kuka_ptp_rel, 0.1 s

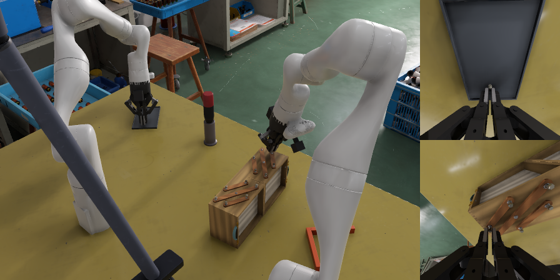R joints 14 38 -29 91 9 39 28, 505 36 162, 10 32 -94, -94 34 1, 6. L joints -49 58 -28 76 22 68 158, 472 609 30, -20 -18 -96, 66 -75 1, 3. Camera -348 -544 945, 57 56 -60, 68 -73 -4

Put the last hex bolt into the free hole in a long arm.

R: GRIP(14.0)
L: GRIP(4.4)
